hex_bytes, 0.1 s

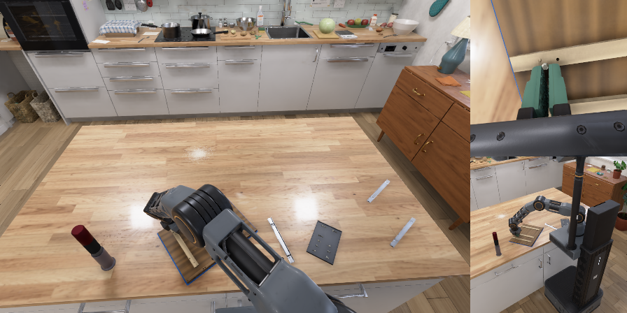R -201 802 476, 26 94 21, 62 0 -78, 6. Base. Camera 829, 0 68 73, 100 0 0

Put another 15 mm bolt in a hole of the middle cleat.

8008008007FA80380EC6C800800800
